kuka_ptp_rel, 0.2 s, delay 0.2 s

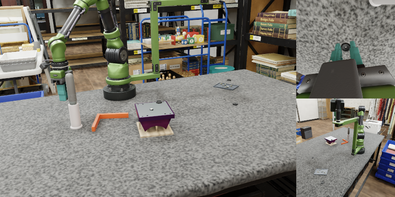R joints 51 12 -8 124 -11 51 -134, 170 -278 90, 0 0 -100, 86 -50 0, 23. Camera 1345 -289 467, -89 29 -34, 33 94 -4

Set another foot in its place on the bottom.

PTP_REL {A1 -5.22, A2 -1.11, A3 2.89, A4 -1.29, A5 -1.56, A6 2.78, A7 7.74}
GRIP(20.2)
